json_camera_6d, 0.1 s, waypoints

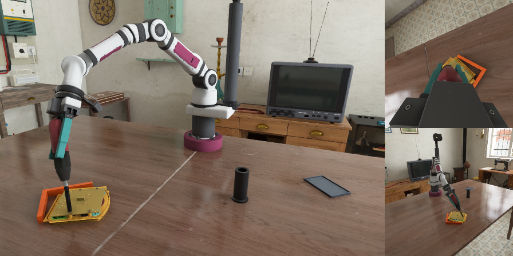R -333 64 634, -6 95 -30, -72 17 67, 33. Camera 416, 2 -95 -30
{"arm": {"position": [-0.333, 0.064, 0.634], "rotation": [-0.691, -0.256, -0.676, -0.721, 0.172, 0.671], "gripper": 0.033}}

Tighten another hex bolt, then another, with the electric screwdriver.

{"arm": {"position": [-0.326, 0.051, 0.628], "rotation": [-0.691, -0.250, -0.679, -0.721, 0.167, 0.673], "gripper": 0.000}}
